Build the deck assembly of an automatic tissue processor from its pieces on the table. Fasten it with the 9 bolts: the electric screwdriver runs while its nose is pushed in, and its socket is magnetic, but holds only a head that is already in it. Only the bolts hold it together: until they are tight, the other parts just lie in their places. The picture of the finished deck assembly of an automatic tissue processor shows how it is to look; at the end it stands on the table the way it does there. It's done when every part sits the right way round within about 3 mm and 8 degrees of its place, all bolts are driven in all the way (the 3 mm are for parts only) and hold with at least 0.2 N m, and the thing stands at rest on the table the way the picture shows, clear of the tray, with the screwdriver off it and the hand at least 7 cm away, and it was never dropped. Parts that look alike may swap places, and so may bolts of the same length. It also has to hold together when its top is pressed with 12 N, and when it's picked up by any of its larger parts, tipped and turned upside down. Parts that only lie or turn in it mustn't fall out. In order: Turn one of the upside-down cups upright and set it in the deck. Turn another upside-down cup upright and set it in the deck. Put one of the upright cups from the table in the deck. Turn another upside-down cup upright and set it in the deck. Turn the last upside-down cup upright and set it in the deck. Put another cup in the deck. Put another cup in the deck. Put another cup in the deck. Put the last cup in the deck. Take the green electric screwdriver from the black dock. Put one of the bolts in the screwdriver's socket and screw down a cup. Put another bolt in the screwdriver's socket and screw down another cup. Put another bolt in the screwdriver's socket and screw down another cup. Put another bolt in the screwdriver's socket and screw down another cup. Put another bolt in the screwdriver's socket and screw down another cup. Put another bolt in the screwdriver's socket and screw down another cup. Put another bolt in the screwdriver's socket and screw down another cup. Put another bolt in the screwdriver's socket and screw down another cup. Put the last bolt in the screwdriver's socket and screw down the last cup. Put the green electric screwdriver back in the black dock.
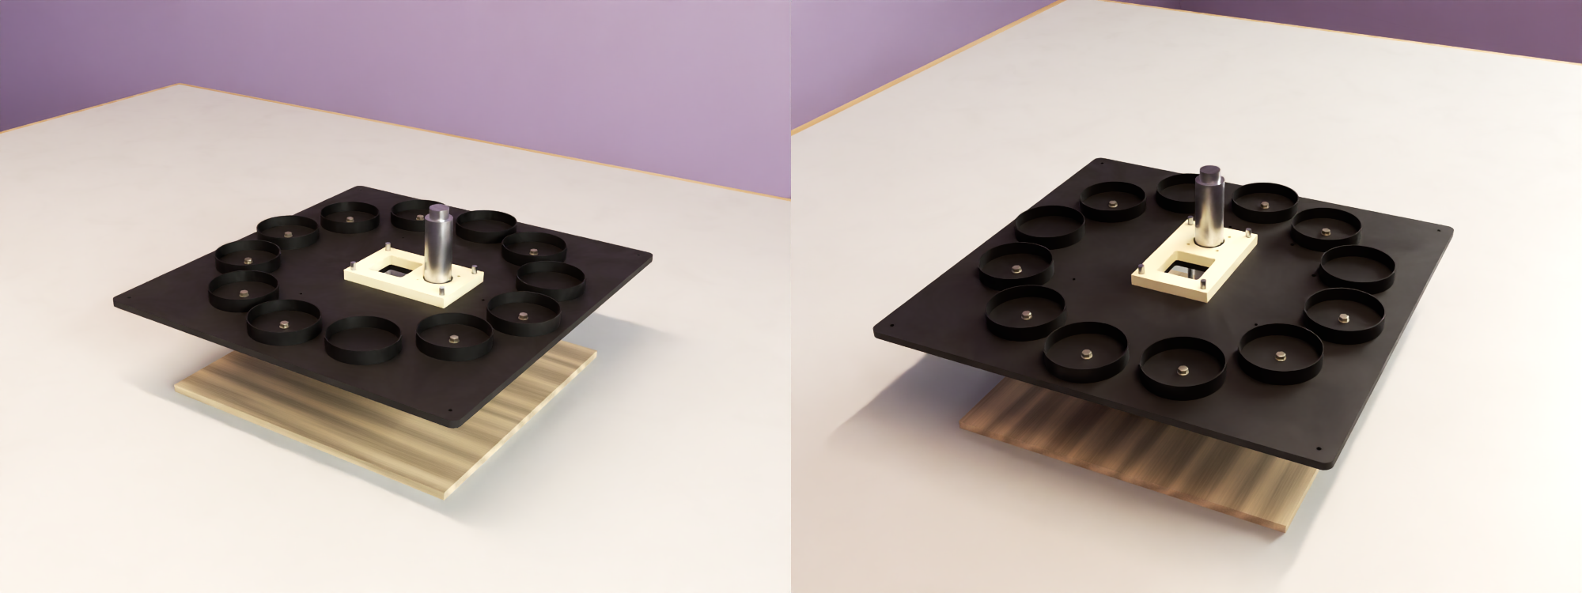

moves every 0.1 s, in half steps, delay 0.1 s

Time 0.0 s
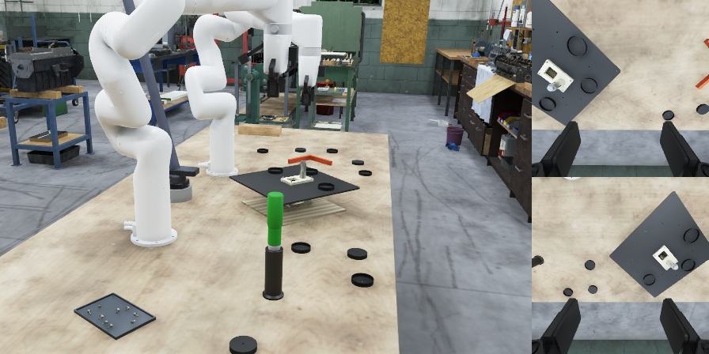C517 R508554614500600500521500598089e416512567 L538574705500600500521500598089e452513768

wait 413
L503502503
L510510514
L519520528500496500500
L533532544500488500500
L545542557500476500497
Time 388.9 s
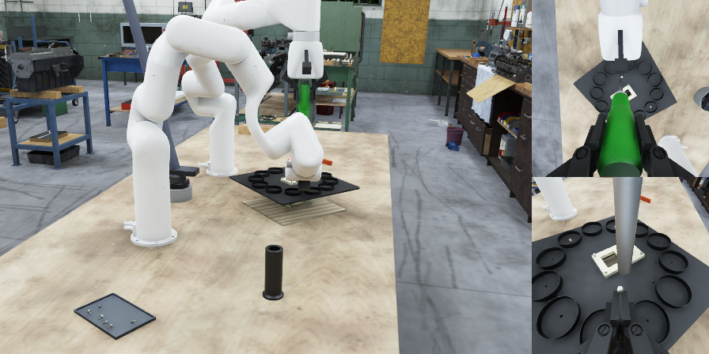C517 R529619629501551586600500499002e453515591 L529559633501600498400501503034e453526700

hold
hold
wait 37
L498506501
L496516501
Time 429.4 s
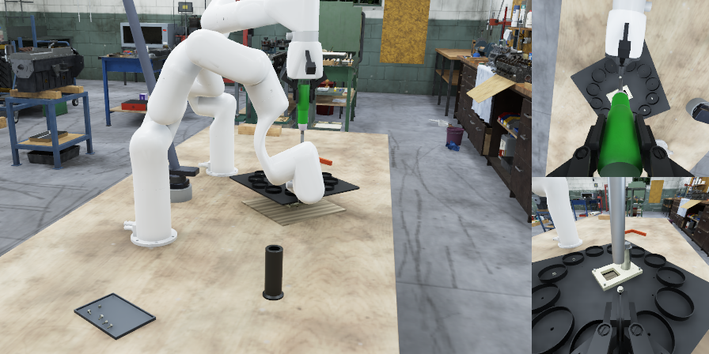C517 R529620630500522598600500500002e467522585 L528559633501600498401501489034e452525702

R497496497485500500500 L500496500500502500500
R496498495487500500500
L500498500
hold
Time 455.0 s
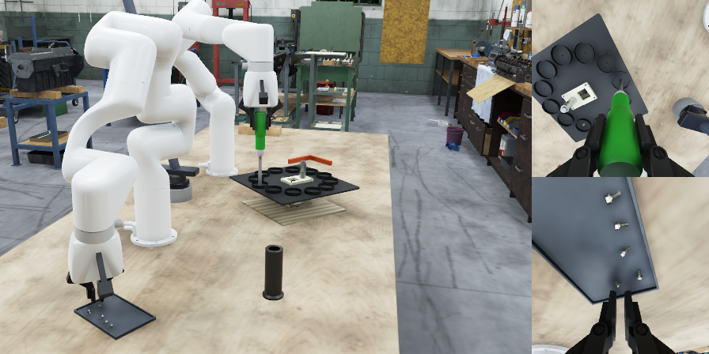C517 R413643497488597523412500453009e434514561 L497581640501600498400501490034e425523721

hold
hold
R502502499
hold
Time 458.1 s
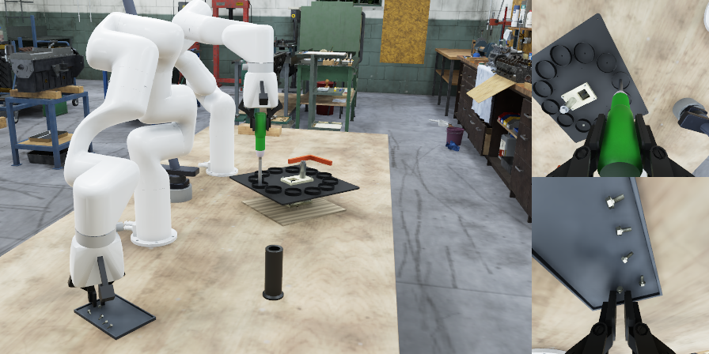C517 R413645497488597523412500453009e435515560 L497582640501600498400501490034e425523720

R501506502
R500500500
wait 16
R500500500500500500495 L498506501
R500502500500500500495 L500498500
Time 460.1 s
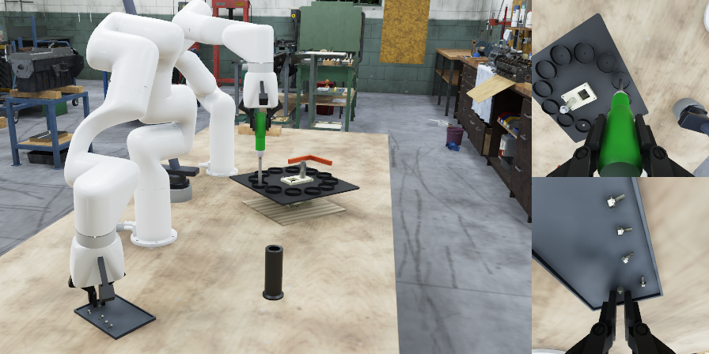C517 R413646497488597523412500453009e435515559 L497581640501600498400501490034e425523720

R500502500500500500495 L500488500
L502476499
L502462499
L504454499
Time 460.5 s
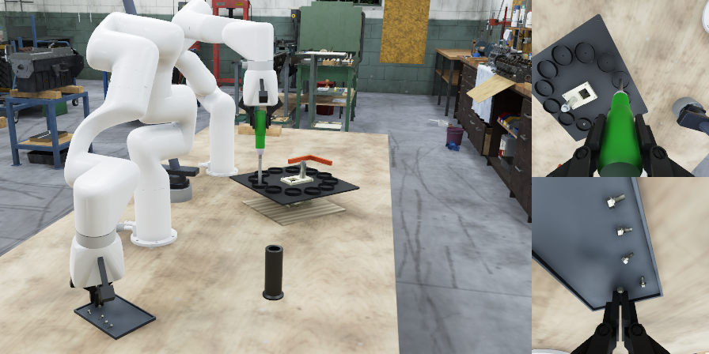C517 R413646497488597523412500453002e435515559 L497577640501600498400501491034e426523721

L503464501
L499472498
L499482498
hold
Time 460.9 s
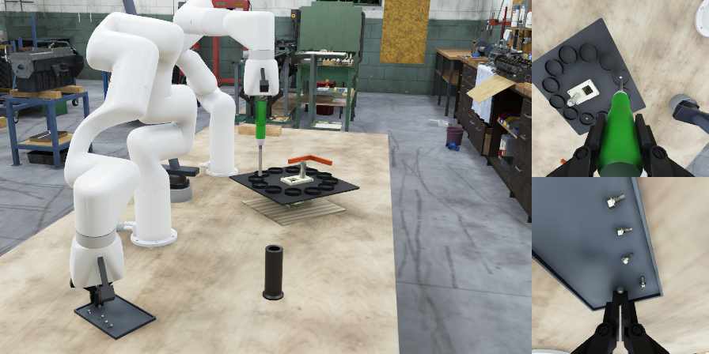C517 R413646497488597523412500453002e435515559 L498572640501600498400501490034e428522721

L500496500
hold
hold
hold
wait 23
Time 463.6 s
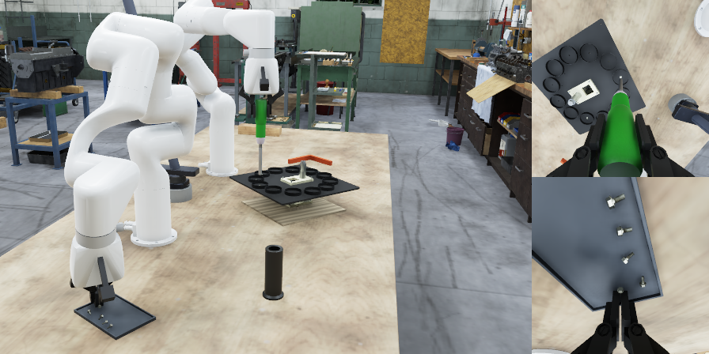C517 R413646497488597523412500453002e435515559 L498571640501600498400500490034e428522721

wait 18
R501490502 L504496499
R501476504 L512494498
R517458516500498500500 L524490497
R537448539504496499500 L536486493
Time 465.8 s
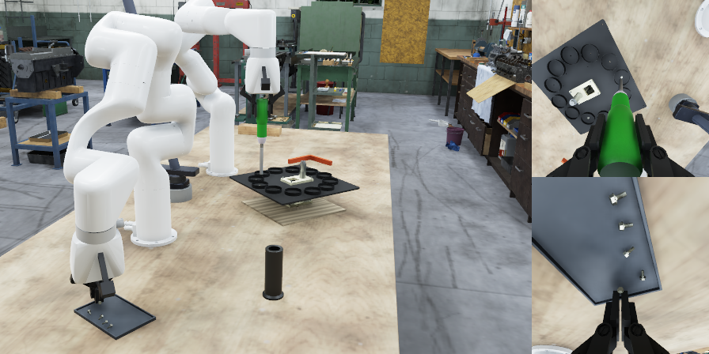C517 R414641498488597523412500453002e432513564 L500571640501600498400500490034e430521720

R555444556507488496500 L545480490
R563440568510480493500 L551478488
R569442573514470490500 L557476489
R572446576519460486500 L563474487
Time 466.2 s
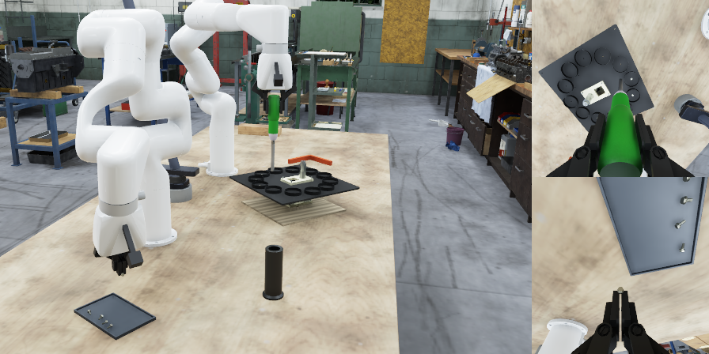C517 R427630511489596526419507442002e418510581 L510567638501600499400500490034e439520716

R573454580522452483500 L561474487
R576460583525446480500 L557476489
R577468585528446477500 L545482488
R581474586529442472500 L541482489
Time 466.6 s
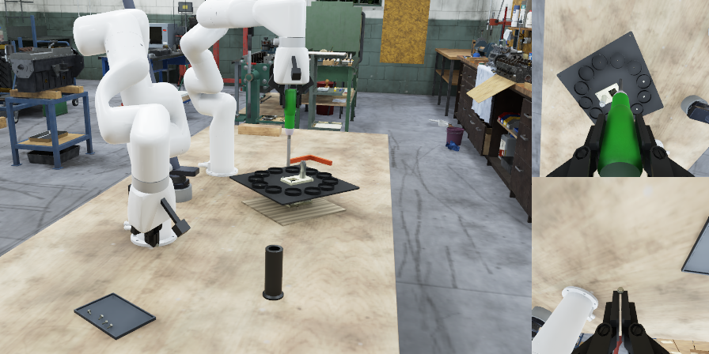C517 R440622526490593535442524422002e411511588 L520563635500600499400500491034e447520712

R579478585527444471500 L533486492
R580482584526446469500 L527488494
R584484587527446466500 L522492495
R583490585527448465500 L515492495
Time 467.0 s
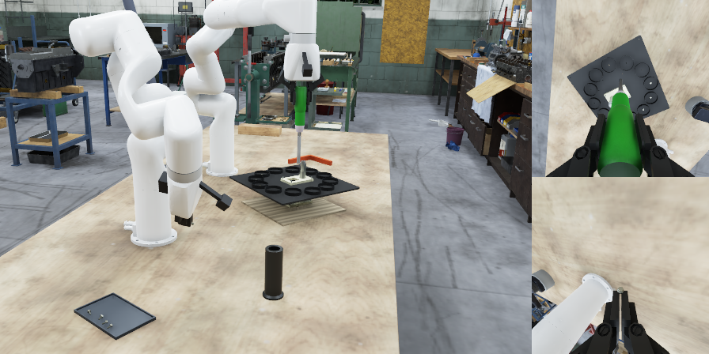C517 R458618545492587549487548413002e406512588 L527560634501600498400501490034e454521707

R584494587524450463500 L510496497
R582498590525450461500
R582498588525452459500
R581498586524452457500
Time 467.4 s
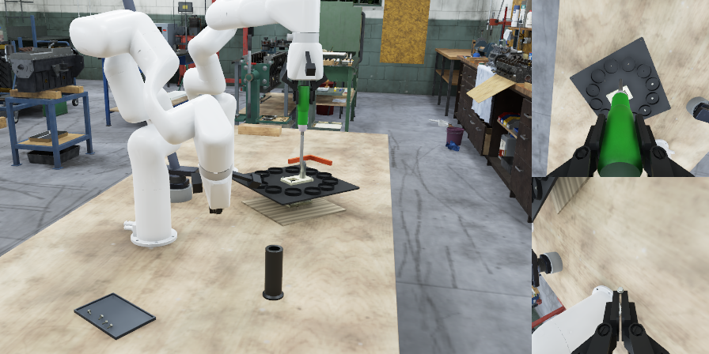C517 R475617562494579561531559426002e409511583 L528560633501600498400501490034e455522706

R580498584524454455500
R583500585523456453500
R582500581523458451500
R582500581523460451500
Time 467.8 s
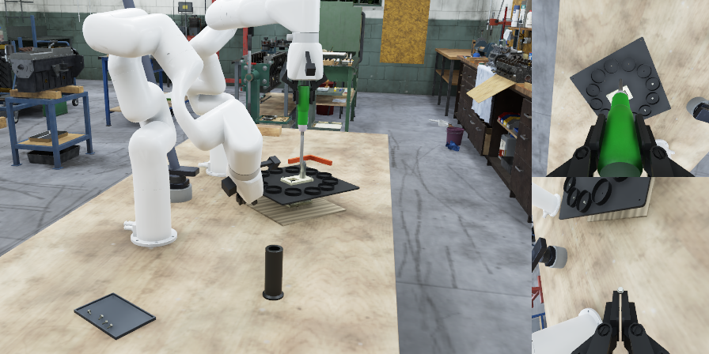C517 R491616579496570571570553452002e419510579 L529560633501600498400501490034e455522706

R584498581522462449500
R587498586521462447500
R585498587519464448500
R580498588518468450500
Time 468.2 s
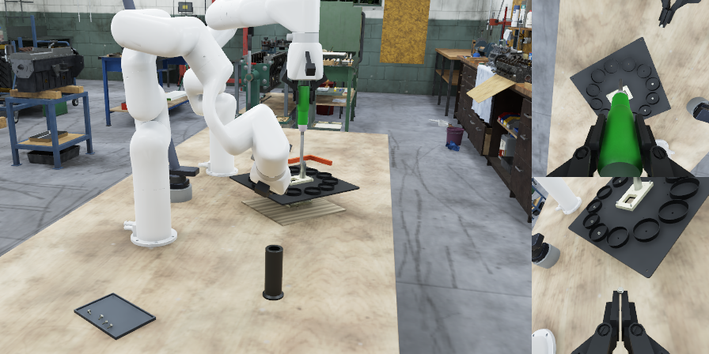C517 R505616594498562579591533477002e430510580 L529560633501600498400501490034e455522706

R580500590517474455500
R575502588513480462500
R569504587510486472500
R560504584507492481500
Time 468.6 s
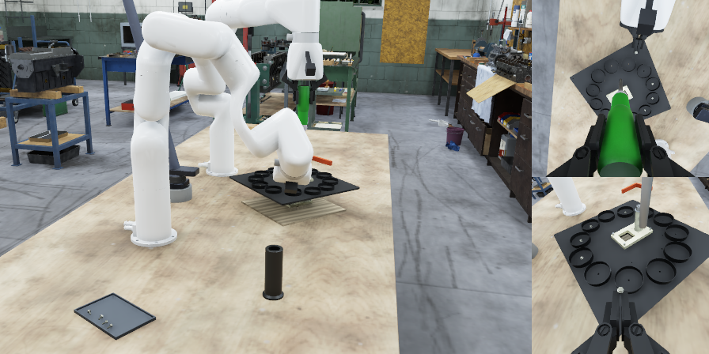C517 R521616612499554584600507497002e444512584 L529560633501600498400501490034e455522706

R541510573503498491500
R522514564503498495500
R508516548
R502512533
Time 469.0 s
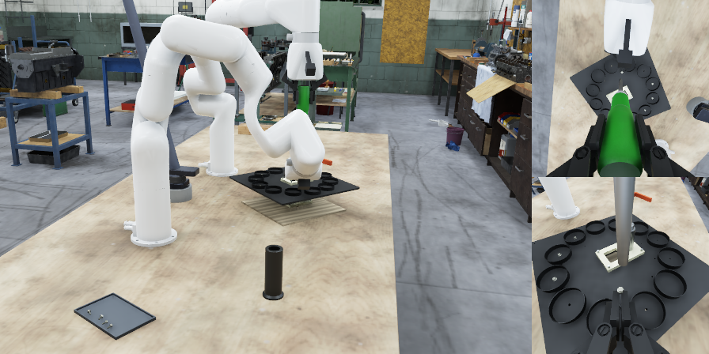C517 R528618627499551586600501501002e452514588 L529560633501600498400501490034e455522706

R502506518499502498500
hold
R502500499
hold
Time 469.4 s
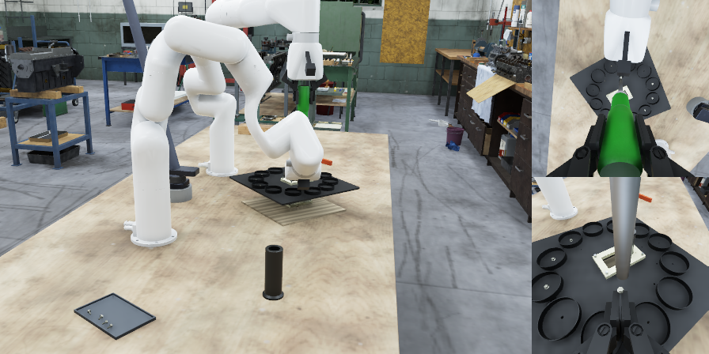C517 R528619629500551586600500500002e452514589 L529560633501600498400501490034e455522706

hold
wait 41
L501506502
L499516503e489502499
L499524503
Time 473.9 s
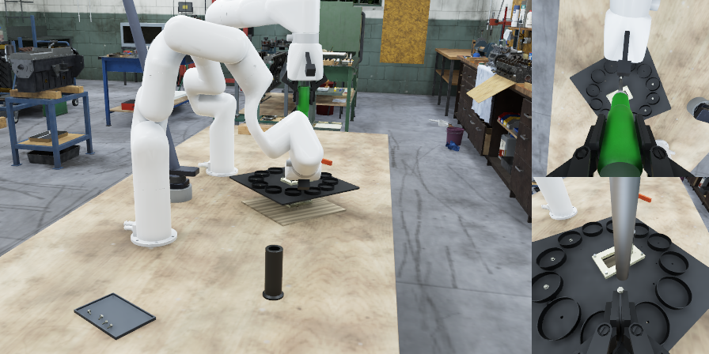C517 R528619629500551586600500500002e452514589 L529561634501600498400501490034e454522706

L496526501
L501522502
L500514500
hold
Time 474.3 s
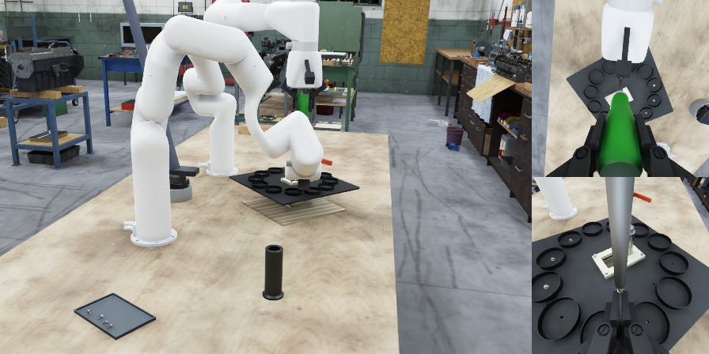C517 R528619629500551586600500500002e452514589 L529566634501600498400501490034e452522706

L497502499
hold
hold
hold
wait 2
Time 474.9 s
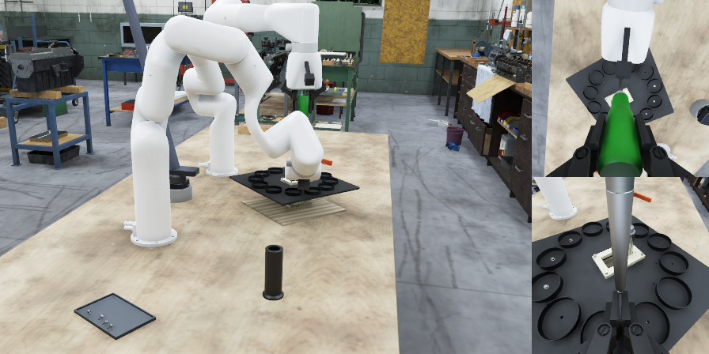C517 R528619629500551586600500500002e452514589 L528566634501600498400501490034e452522706

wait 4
L500502500
hold
L500502500
L500500500
L500502500
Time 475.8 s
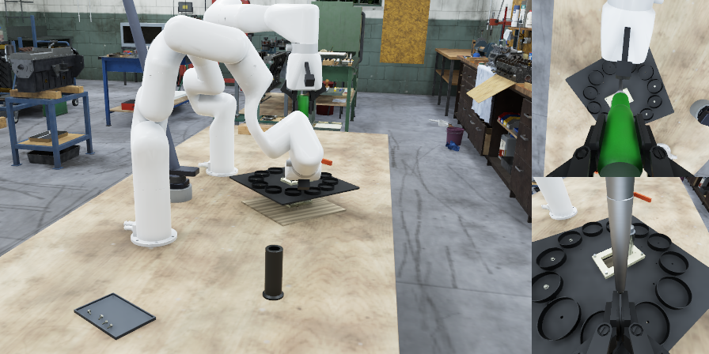C517 R528619629500551586600500500002e452514589 L528567634501600498400501490034e452522706

hold
L502500499
R500498500
L500502500
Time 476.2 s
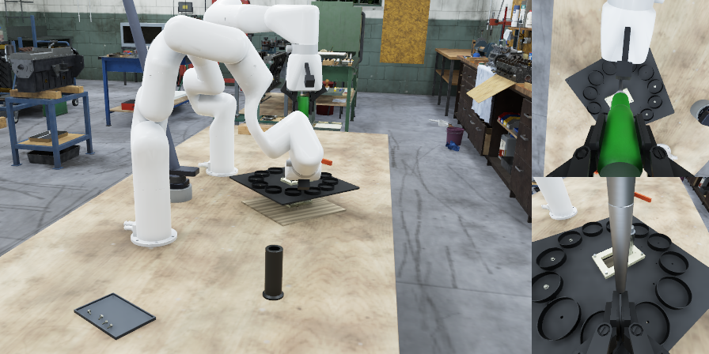C517 R528619629500551586600500500002e452514589 L528568634501600498400500490034e452522706

hold
hold
L500500500
hold
L500502500
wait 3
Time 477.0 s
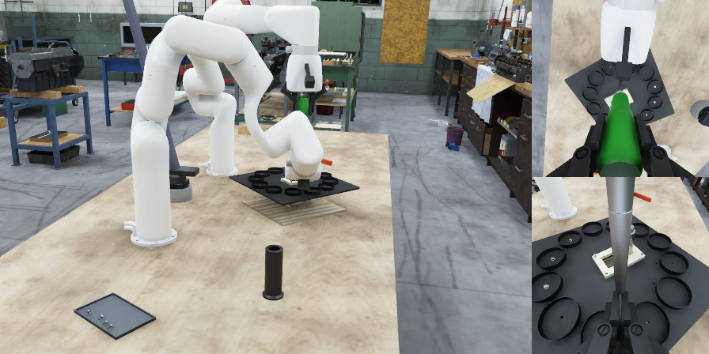C517 R528619630500552586600500500002e452514589 L528568634500600498400500490034e452522706

R500498500
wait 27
R500500500500500500505
hold
hold
hold
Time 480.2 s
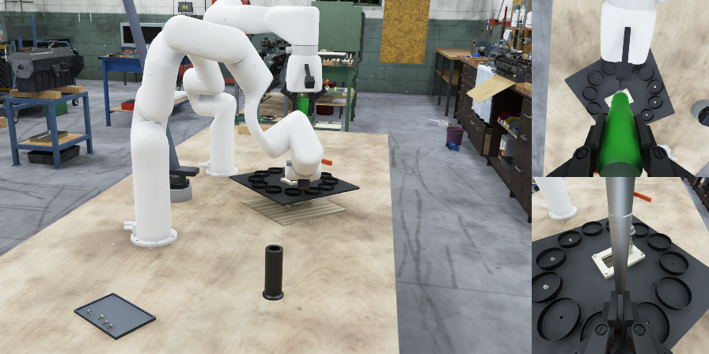C517 R528619630500552586600500500011e452514589 L528569634501600498400500490034e452522706

R499500498 L500494500
R500494487 L500488500
R500488473 L498480501
R488484449 L484482497
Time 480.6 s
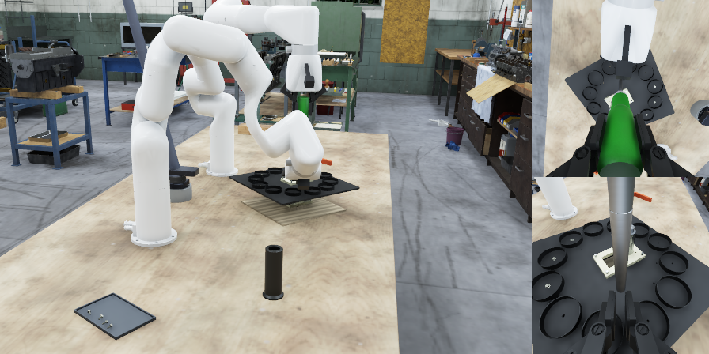C517 R529618627501552586600500499011e451514588 L528567634501600498400501490034e452522707

R469486434499500503500 L470490492
R452492414495502504500 L450500486500502500500
R442494407491502505500 L443506486
R436500407486502509500 L439514485e464500513
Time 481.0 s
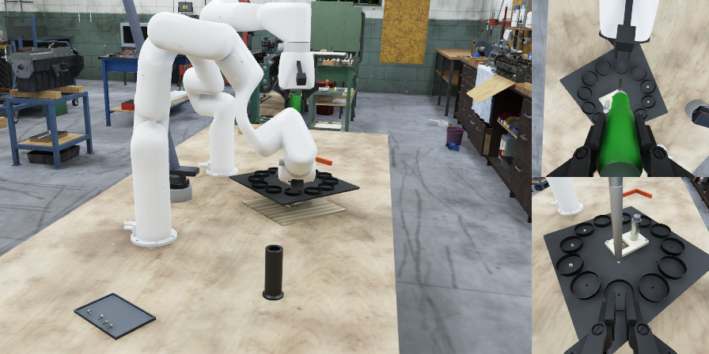C517 R520616611501555584600502498011e443511584 L520567632501600498400501491034e448521709

R437500406483502512500 L441522487
R437502406479504515500 L453526490
R436502407476506516500 L469526495
R435502405472508517500 L480528498
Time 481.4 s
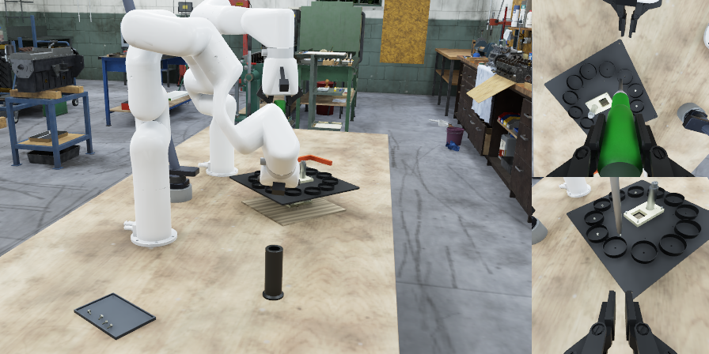C517 R509616594499564577599509495011e435510581 L511571630501600498400501491034e442521711

R437502406471508515500 L486526496
R436502407469508516500 L493522498
R434500409469508516500 L496516499
R432500408469508516500 L497506499
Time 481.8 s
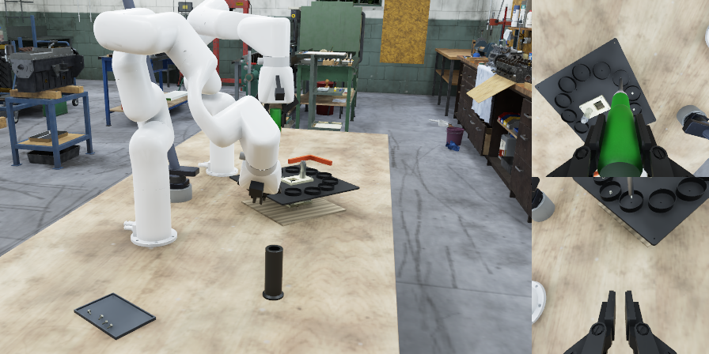C517 R494616573496579561597518484011e418510580 L508577629501600498400501491034e440521712

R434498403469510516500
R434500403471510513500
R431500400471510513500
R430504402471510513500 L500498500
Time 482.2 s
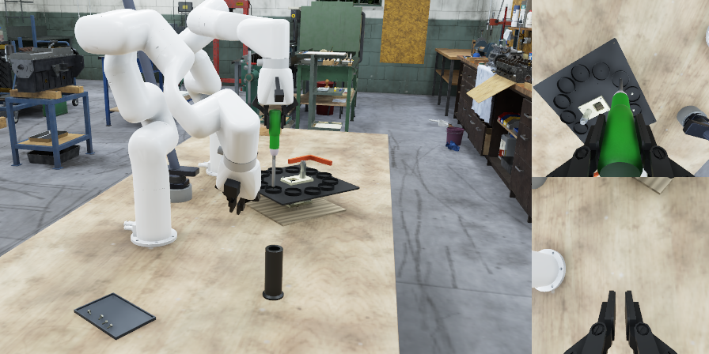C517 R480616554492589545594522473011e409511583 L508577629501600498400501491034e440521712

R429502400468512512500
R430504402468512510500
R432504404468512510500
R437508406468512510500
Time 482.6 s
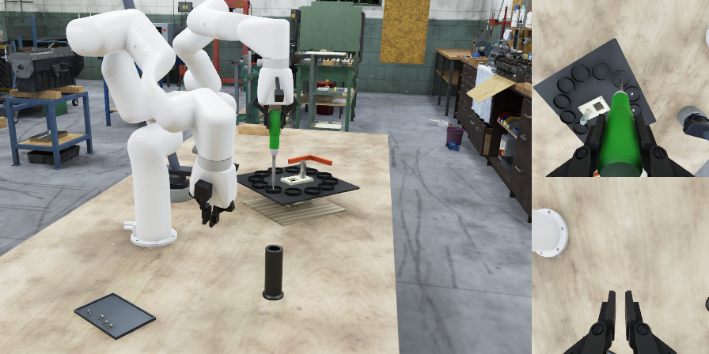C517 R466617534489596527589522461011e405512586 L508577629501600498400500491034e440521712

R436508403468514510504
R435512405467514508500
R435516405469512508500
R435522405468512506497
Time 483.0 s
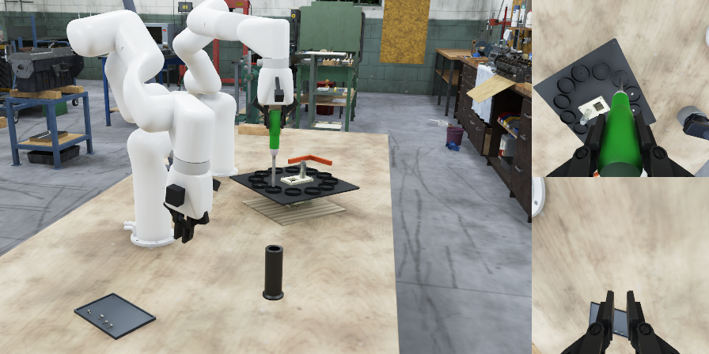C517 R454619517486598510584517449015e405512588 L508577629501600498400501491034e440521712

R437528404468512506500
R438534408468512506500
R441538411470512505500
R441544411473510502500
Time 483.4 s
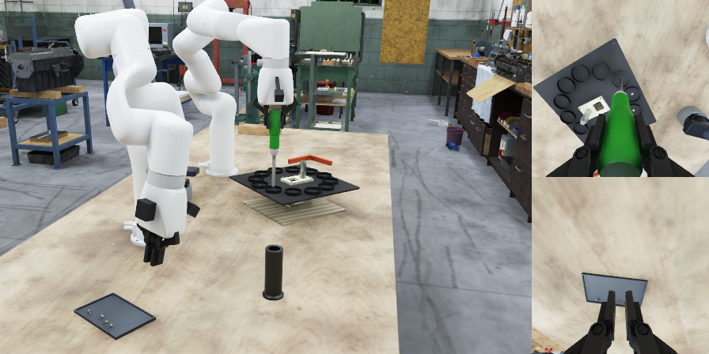C517 R440626496481598489578508438012e414510584 L508577629501600498400501491034e440521712

R445548417477508501500
R449550424484506501500
R453550431487504500500
R463542442489500499500
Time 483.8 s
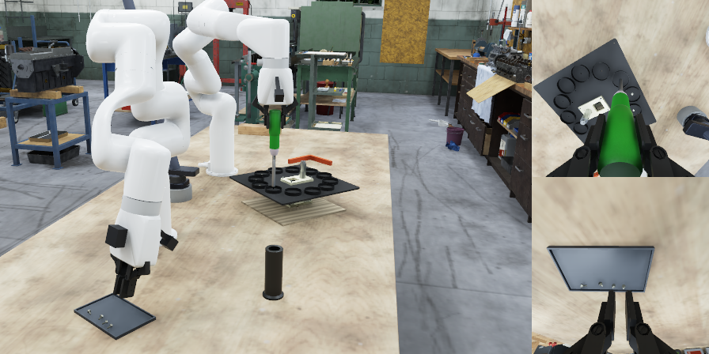C517 R431634482480596480575502434012e426510574 L508577629501600498400501491034e440521712

R467540454
R482532470
R492528488498500501500
R497516497
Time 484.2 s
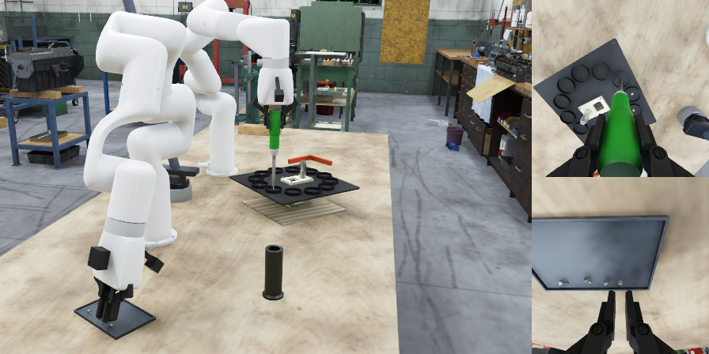C517 R425642475480595477575500434012e437515561 L508577629501600498400501491034e440521712

R499508498
hold
hold
hold
hold
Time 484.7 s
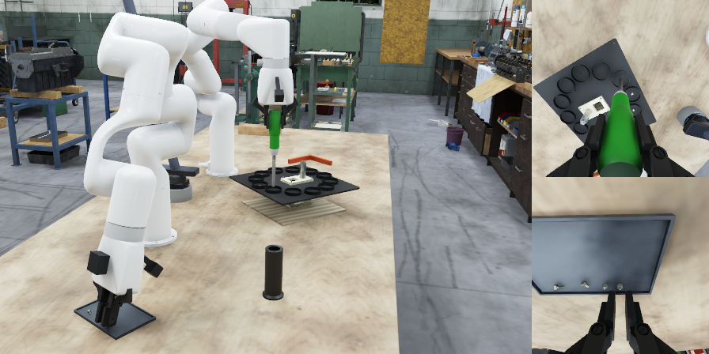C517 R425643474480595477575500434012e438515560 L508577629501600498400501491034e440521712

hold
hold
hold
hold
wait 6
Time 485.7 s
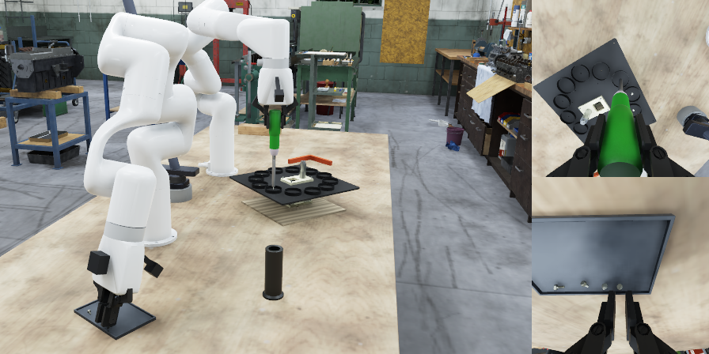C517 R425643474480595477575500434012e438515560 L508577629501600498400501491034e440521712

hold
hold
hold
hold
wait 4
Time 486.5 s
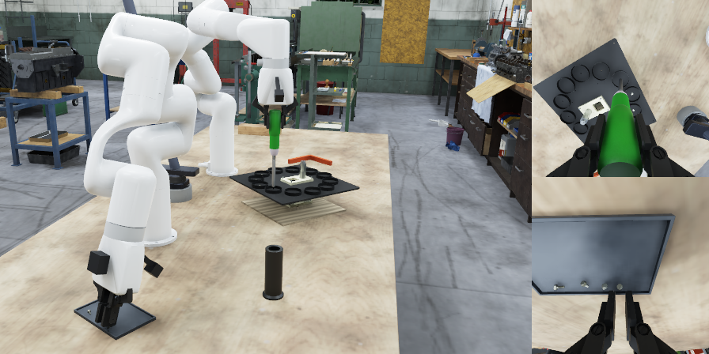C517 R425643474480595477575500434012e438515560 L508577629501600498400501491034e440521712

hold
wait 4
L501500502
L501504502
L501506502
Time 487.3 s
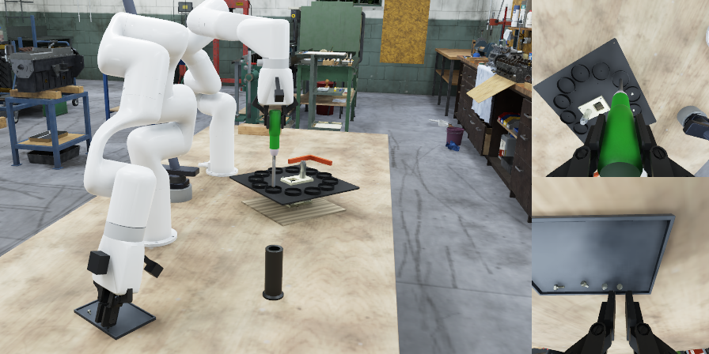C517 R425643474480595477575500434012e438515560 L508578629501600498400500491034e440521712

L500506500
L500504500
L500504500
L500502500
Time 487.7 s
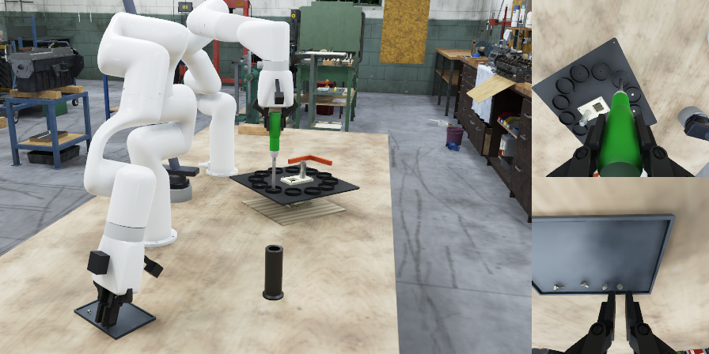C517 R425643474480595477575500434012e438515560 L508579629501600498400501491034e439521712

hold
L500500500
L500500500
L500502500
hold
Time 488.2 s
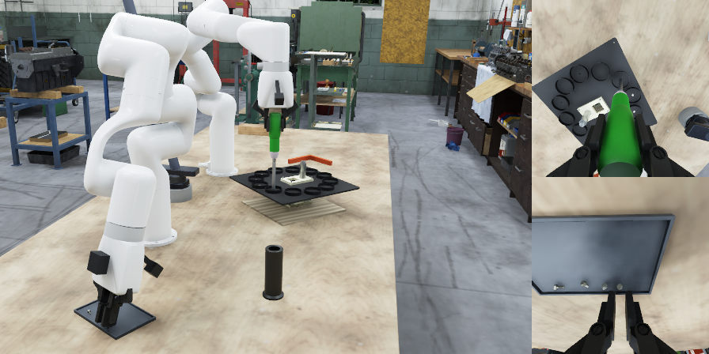C517 R425643474480595477575500434012e438515560 L508580629501600498400501491034e439521712

L500502500
hold
L500502500
hold
hold
hold
L500500500
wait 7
Le629434592
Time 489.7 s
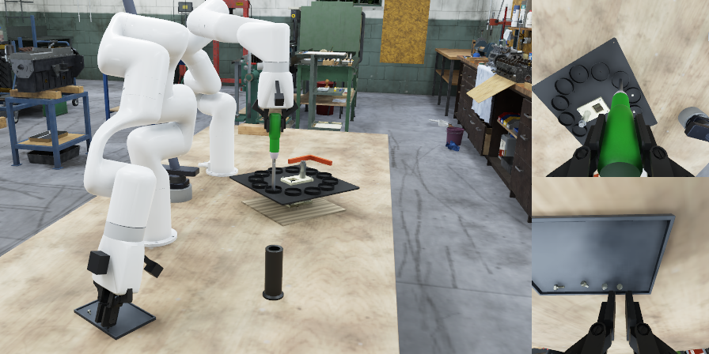C517 R425643474480595477575500434012e438515560 L508580629501600498400500491034e439521712

hold
hold
R500500500
L495502497
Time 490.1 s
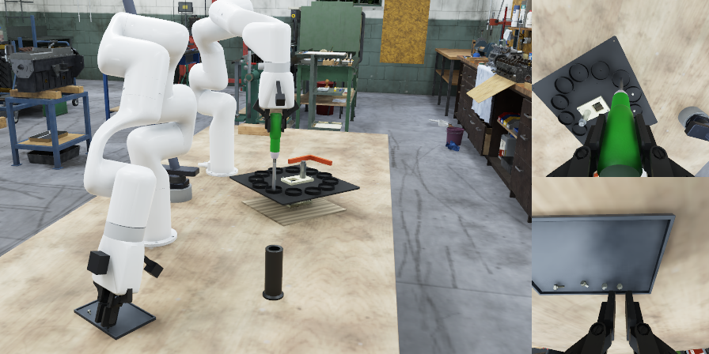C517 R425643474480595477575500434012e438515560 L508580629502600500400502491034e455514723

L501504502
L498506501
L496508499
L496508499
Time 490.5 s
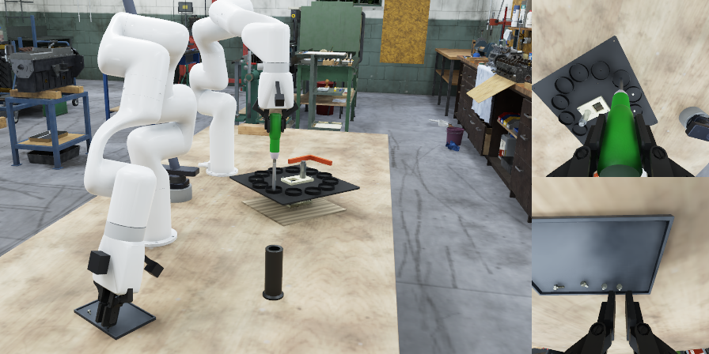C517 R425643474480595477575500434012e438515560 L508580630501600499400501491034e456513724

hold
L494506500
L494508500
hold
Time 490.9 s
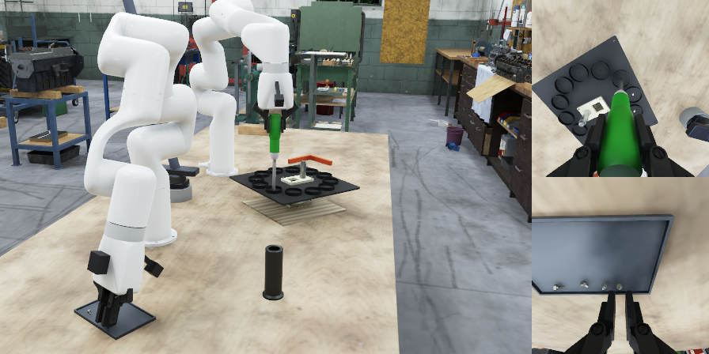C517 R425643474480595477575500434012e438515560 L508581630502600498400502491034e456513724

hold
hold
hold
Le535494518
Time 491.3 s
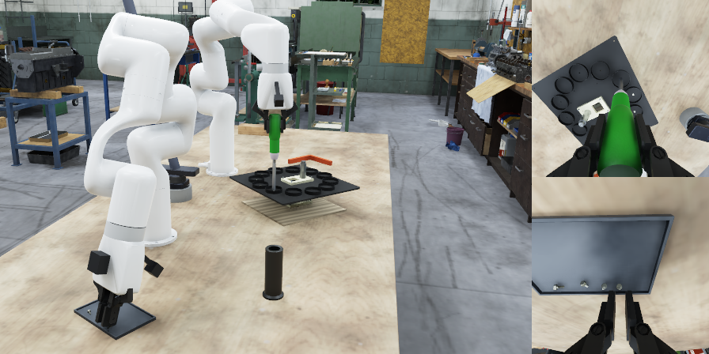C517 R425643474480595477575500434012e438515560 L508581630502600498400501491034e456513724

hold
L498504501
L496510501
L496508499
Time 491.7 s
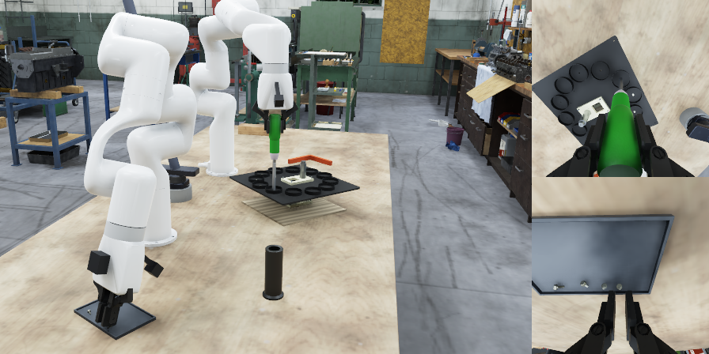C517 R425643474480595477575500434012e438515560 L508581630502600498400501491034e460512726

hold
L496510499
hold
hold
